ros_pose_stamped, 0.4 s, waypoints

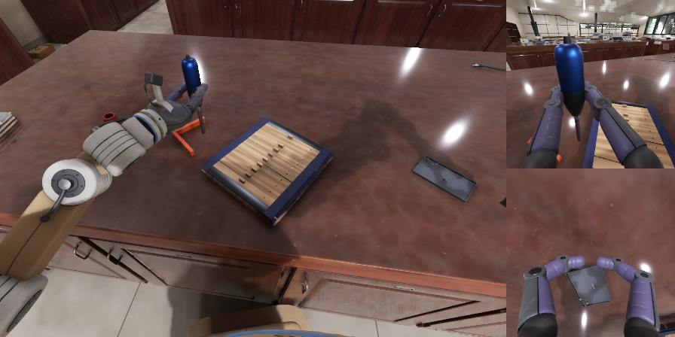R 305 -681 65, 0 0 -100, -26 96 0, 14, tips 0 -16 130, 0 15 131. L 581 35 265, 81 -59 -7, -59 -81 4, 24, tips 0 -6 151, 0 -47 156. Base. Head -8 50. Camera 103 -13 545, 63 -9 -77, -14 -99 0
right_pose: {position: {x: 0.3052, y: -0.6807, z: 0.0645}, orientation: {x: 0.133, y: -0.991, z: 0.000, w: 0.002}}
right_gripper: {position: 0.0140}
right_thumb: {thumb_x: 0.0000, thumb_y: -0.0156, thumb_z: 0.1302}
right_index: {index_x: 0.0000, index_y: 0.0150, index_z: 0.1307}
left_pose: {position: {x: 0.5807, y: 0.0354, z: 0.2650}, orientation: {x: 0.700, y: -0.213, z: 0.644, w: 0.223}}
left_gripper: {position: 0.0243}
left_thumb: {thumb_x: 0.0000, thumb_y: -0.0065, thumb_z: 0.1509}
left_index: {index_x: 0.0000, index_y: -0.0474, index_z: 0.1561}
base: {forward: 0.0000, left: 0.0000, turn_left: 0.000}
head: {pan: -0.139, tilt: 0.874}

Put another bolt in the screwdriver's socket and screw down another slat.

right_pose: {position: {x: 0.3049, y: -0.6806, z: 0.0646}, orientation: {x: 0.133, y: -0.991, z: 0.000, w: 0.002}}
right_gripper: {position: 0.0138}
right_thumb: {thumb_x: 0.0000, thumb_y: -0.0155, thumb_z: 0.1302}
right_index: {index_x: 0.0000, index_y: 0.0148, index_z: 0.1309}
left_pose: {position: {x: 0.5728, y: 0.0212, z: 0.2651}, orientation: {x: 0.696, y: -0.224, z: 0.639, w: 0.237}}
left_gripper: {position: 0.0095}
left_thumb: {thumb_x: 0.0000, thumb_y: -0.0604, thumb_z: 0.1030}
left_index: {index_x: 0.0000, index_y: 0.0258, index_z: 0.1390}
